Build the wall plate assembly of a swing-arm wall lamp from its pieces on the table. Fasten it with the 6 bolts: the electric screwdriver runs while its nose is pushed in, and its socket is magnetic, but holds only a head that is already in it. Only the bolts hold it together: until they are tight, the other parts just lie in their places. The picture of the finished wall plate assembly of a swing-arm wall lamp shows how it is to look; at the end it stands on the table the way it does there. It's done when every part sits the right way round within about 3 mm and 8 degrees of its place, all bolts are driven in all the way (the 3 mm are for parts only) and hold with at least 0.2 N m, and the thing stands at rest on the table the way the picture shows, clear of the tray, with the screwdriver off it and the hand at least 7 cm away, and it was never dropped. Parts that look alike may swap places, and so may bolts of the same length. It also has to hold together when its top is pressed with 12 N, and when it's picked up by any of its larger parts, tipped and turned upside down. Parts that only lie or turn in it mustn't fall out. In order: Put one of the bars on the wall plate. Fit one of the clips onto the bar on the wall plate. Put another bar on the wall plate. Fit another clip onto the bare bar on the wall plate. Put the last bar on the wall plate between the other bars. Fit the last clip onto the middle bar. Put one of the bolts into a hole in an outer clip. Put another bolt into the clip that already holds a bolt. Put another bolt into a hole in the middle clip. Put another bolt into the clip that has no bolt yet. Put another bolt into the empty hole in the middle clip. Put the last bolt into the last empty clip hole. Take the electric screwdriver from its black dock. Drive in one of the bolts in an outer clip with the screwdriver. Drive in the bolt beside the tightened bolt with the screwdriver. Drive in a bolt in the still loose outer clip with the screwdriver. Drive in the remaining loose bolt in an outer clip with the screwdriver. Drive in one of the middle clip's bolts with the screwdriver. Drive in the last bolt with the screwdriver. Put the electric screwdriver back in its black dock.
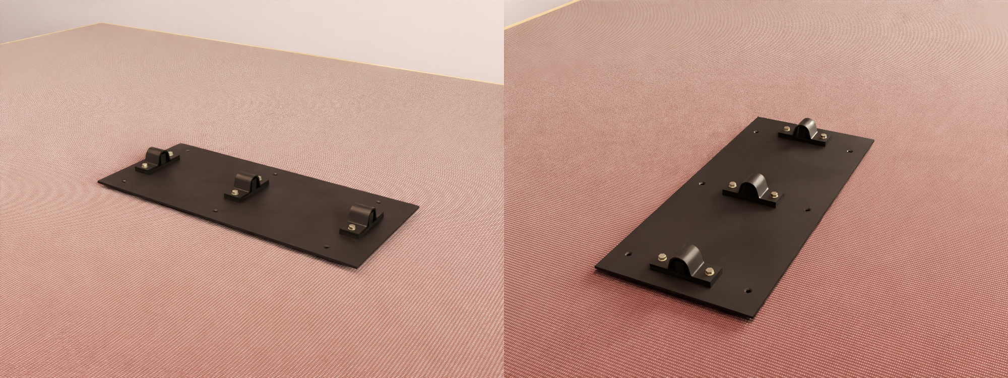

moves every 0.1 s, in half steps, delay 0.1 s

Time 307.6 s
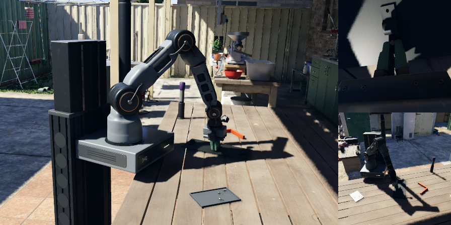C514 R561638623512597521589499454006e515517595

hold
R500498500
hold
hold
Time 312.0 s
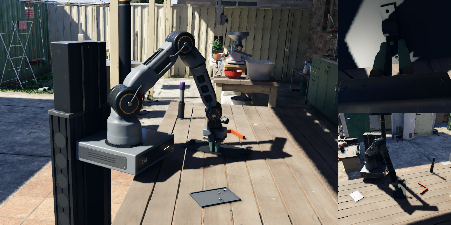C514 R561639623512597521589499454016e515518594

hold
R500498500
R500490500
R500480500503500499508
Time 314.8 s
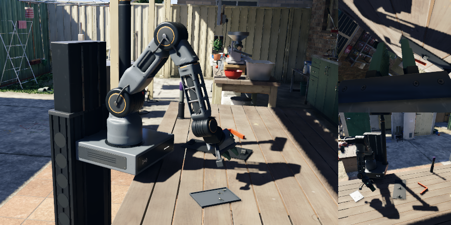C514 R568620557565564541424560526024e505510552

R483506434536562505500
R480508435536562502500
R477508436537562501500
R475510435537562501500
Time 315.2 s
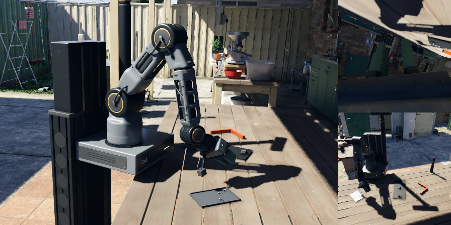C514 R563621544578557525445544571024e504512546

R474514434535562500500
R473520436536564498500
R469526438534564497500
R470532441534562497500
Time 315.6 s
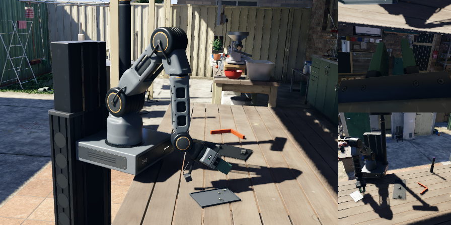C514 R558625530585553501486520597024e503514540

R473542452531554499500
R480548467522540501500
R488536484513522501500
R498520496
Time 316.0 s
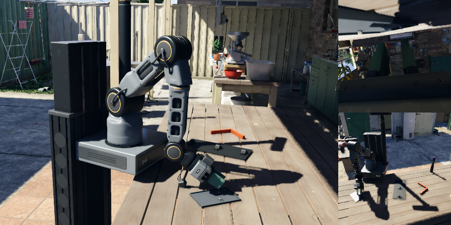C514 R553633521582554483520501598024e507521534

hold
R502502501
hold
hold
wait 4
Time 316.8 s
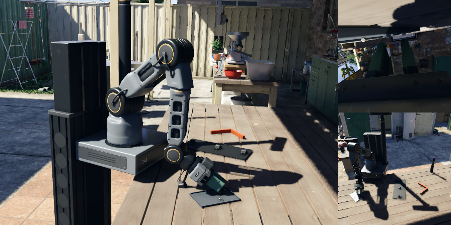C514 R553635521582554482521500598024e509523533

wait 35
R501504498500500500492
R502514492500502500500
R503520488
R502518489
R500510496
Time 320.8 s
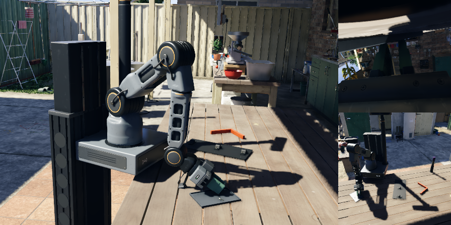C514 R553637520582554481522500598016e510525531

hold
R500508500499500502493
hold
hold
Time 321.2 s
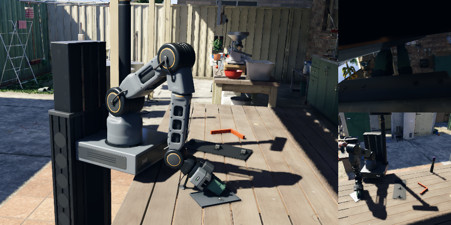C514 R553638519582553481522500598008e510526530

hold
R500508500501500503507
hold
hold
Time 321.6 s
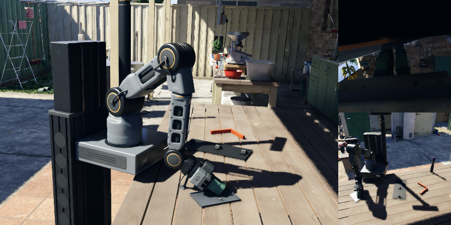C514 R553638519582553481522501598008e510527530

R499508502
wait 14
R499506502
R496504502
hold
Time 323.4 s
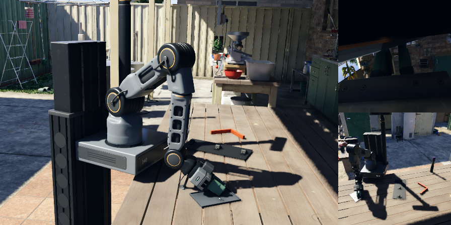C514 R553638519582554481522500598015e510526530

R499506502
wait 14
R498506499
hold
R498506499
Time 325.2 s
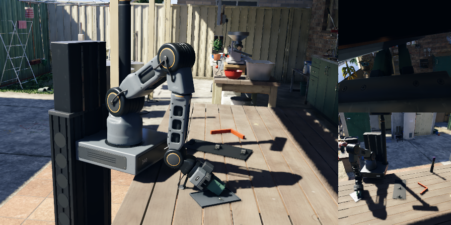C514 R553638519582554481522501598015e510526530

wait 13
R500506500502500501485
hold
hold
hold
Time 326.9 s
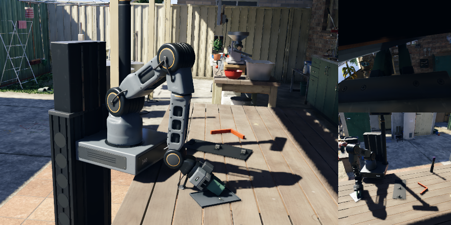C514 R553638519582553481522500598015e510526530

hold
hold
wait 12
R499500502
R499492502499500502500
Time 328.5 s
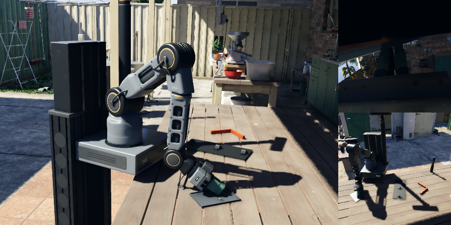C514 R553638519582554481522500598006e510526530

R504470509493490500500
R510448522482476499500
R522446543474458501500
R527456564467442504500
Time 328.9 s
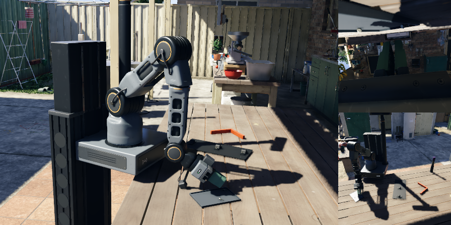C514 R554631522584553486511509599006e507521533

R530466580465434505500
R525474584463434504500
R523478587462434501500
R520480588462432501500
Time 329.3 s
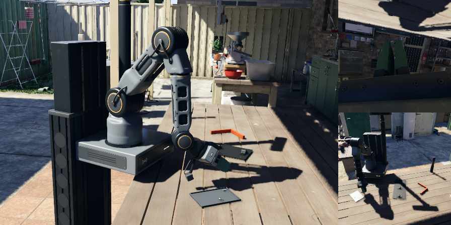C514 R560624538583555512465534588007e504514542

R518482589463432499500
R514486587463434497500
R510488587464434495500
R505490586464434495500
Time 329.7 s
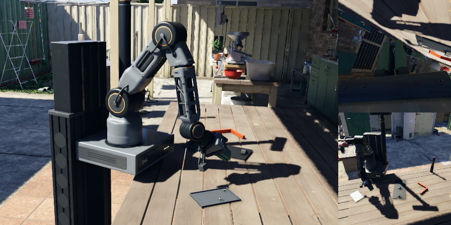C514 R563620557572560534432554549006e504510550

R501492586463434492500
R497494584464434491500
R494494582466434487500
R490494580466434487500
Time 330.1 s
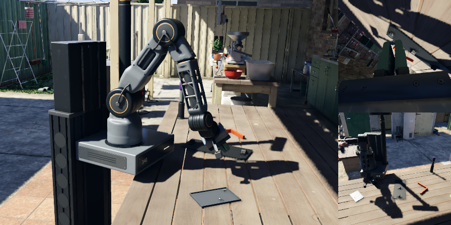C514 R563619575556568548424565497006e503507559

R486496580467434485500
R484494579466434483500
R479494576468434484500
R477494572469434482500
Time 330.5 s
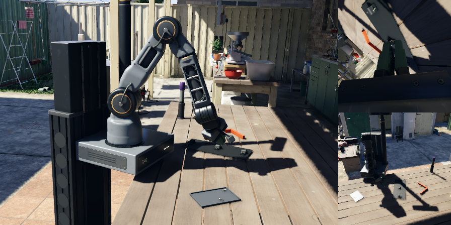C514 R560617591539575553446565447006e502505567

R473498570470434480500
R473500570470434480500
R470502568473434479500
R469504565475434479500
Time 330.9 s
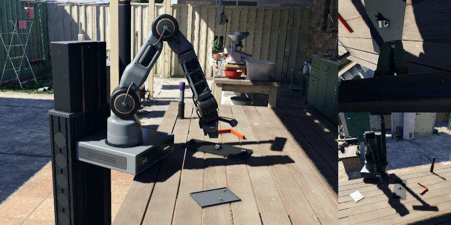C514 R555617607525583551489554417006e499503575

R466506563475434479500
R462506561475434479500
R459508559476432477500
R459510555477432475500
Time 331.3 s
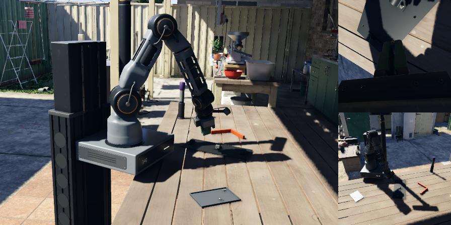C514 R547618620515588544540536415006e497503582

R459512550479432476500
R457512547479432476500
R458518545481432477500
R460524541480432479500
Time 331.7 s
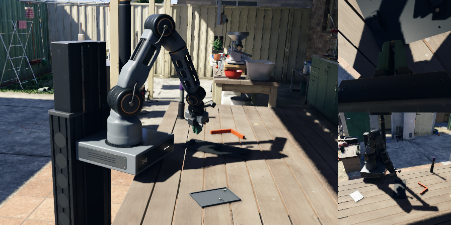C514 R538621631511592536581513443006e494503589

R469534530481442484500
R476542521484454491500
R487536511490474497500
R497524505
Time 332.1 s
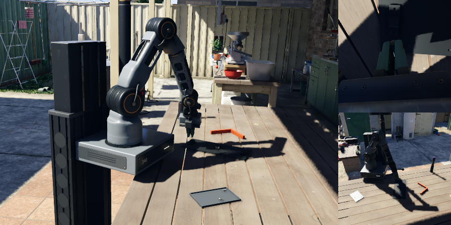C514 R532628637507596528598499478006e495506597

R500510500
hold
hold
hold
hold
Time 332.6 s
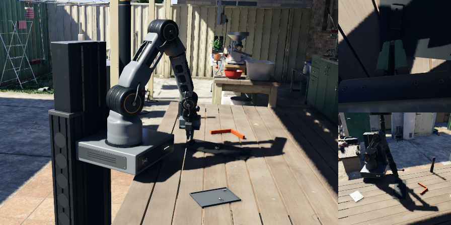C514 R532630637507596527598499479006e497508599

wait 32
R500506500
R500518500499500502500
R502528501
R502528501499498502500
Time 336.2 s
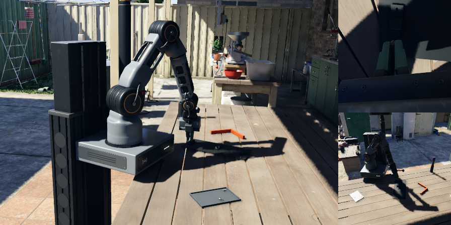C514 R532633637506596527598499479006e498509600

R500522500
R500514500
R500508500
R500504500
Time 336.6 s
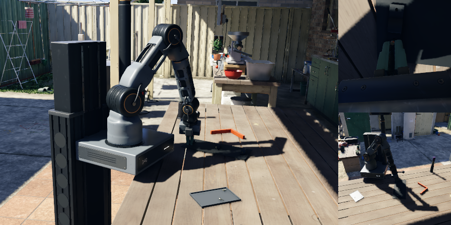C514 R532637637506596527598500480006e502512602

hold
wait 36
R500498500
R503496499
hold
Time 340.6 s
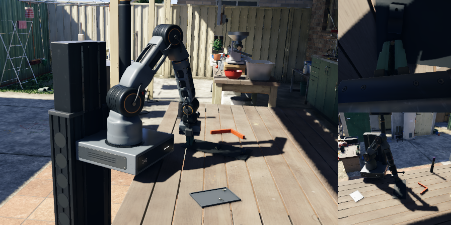C514 R532637637506596527598500480006e502512602

hold
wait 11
R498500499
hold
hold
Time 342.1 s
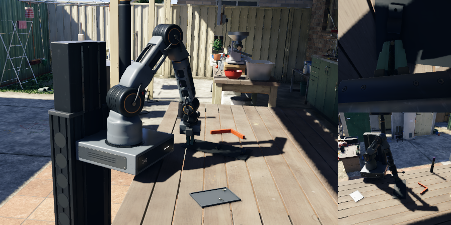C514 R533637637506596527598500480006e502512602

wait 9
R500504500
R500510500e500510500
R500510500
hold
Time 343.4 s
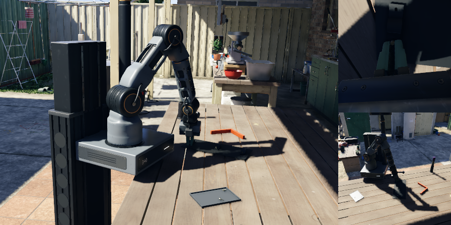C514 R532638637506596527598500480006e502513602

hold
hold
hold
hold
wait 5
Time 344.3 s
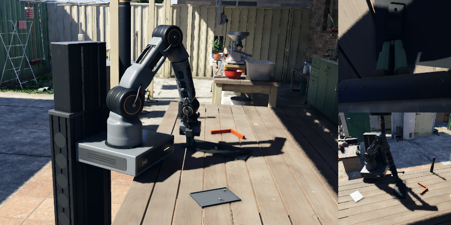C514 R533638637506596527598500480006e502513602

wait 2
R500502500
R500496500
R500492500
hold
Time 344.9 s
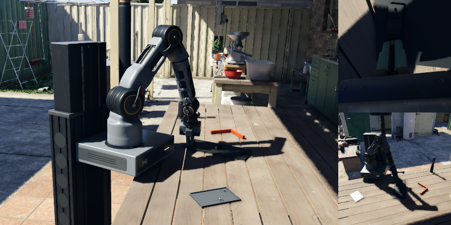C514 R533638637506596527598500480006e502513602

R498500499
hold
hold
hold
